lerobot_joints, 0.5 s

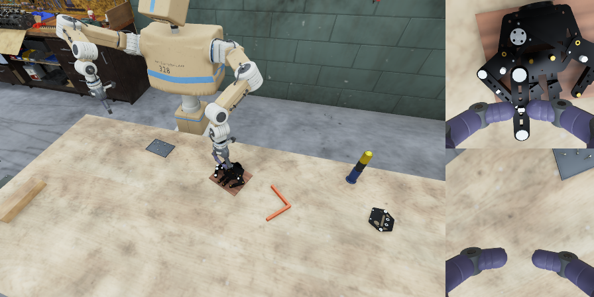R joints 129 34 -121 109 -72 26 107, 382 -269 252, 0 0 -100, 58 81 0, 21, tips 0 -19 130, 0 19 131. L joints 100 36 -122 78 -65 13 13, 452 353 92, 0 -1 -100, 50 87 -1, 10, tips 0 14 130, 0 -12 130. Torso joints 495. Base. Camera 1062 582 916, -64 -23 -73, -29 96 -5
{"right_j1.pos": 128.9, "right_j2.pos": 33.6, "right_j3.pos": -120.5, "right_j4.pos": 108.8, "right_j5.pos": -72.4, "right_j6.pos": 26.3, "right_j7.pos": 106.6, "right_grip.pos": 17, "right_thumb_x.pos": 0.0, "right_thumb_y.pos": -19.3, "right_thumb_z.pos": 130.1, "right_index_x.pos": 0.0, "right_index_y.pos": 18.6, "right_index_z.pos": 130.8, "left_j1.pos": 100.2, "left_j2.pos": 36.0, "left_j3.pos": -121.7, "left_j4.pos": 77.8, "left_j5.pos": -65.2, "left_j6.pos": 12.6, "left_j7.pos": 12.8, "left_grip.pos": 8, "left_thumb_x.pos": 0.0, "left_thumb_y.pos": 14.1, "left_thumb_z.pos": 130.2, "left_index_x.pos": 0.0, "left_index_y.pos": -12.3, "left_index_z.pos": 129.6, "t1.pos": 495.0, "forward.pos": 0.0, "left.pos": 0.0, "turn_left.pos": 0.0}

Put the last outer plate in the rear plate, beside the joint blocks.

{"right_j1.pos": 128.5, "right_j2.pos": 33.6, "right_j3.pos": -120.7, "right_j4.pos": 108.9, "right_j5.pos": -72.1, "right_j6.pos": 25.9, "right_j7.pos": 106.7, "right_grip.pos": 17, "right_thumb_x.pos": 0.0, "right_thumb_y.pos": -19.6, "right_thumb_z.pos": 130.1, "right_index_x.pos": 0.0, "right_index_y.pos": 18.5, "right_index_z.pos": 130.9, "left_j1.pos": 92.5, "left_j2.pos": 29.6, "left_j3.pos": -128.8, "left_j4.pos": 46.5, "left_j5.pos": -61.1, "left_j6.pos": 26.2, "left_j7.pos": -31.2, "left_grip.pos": 0, "left_thumb_x.pos": 0.0, "left_thumb_y.pos": 9.8, "left_thumb_z.pos": 127.7, "left_index_x.pos": 0.0, "left_index_y.pos": -6.6, "left_index_z.pos": 126.6, "t1.pos": 497.9, "forward.pos": 0.0, "left.pos": -0.2, "turn_left.pos": 0.0}
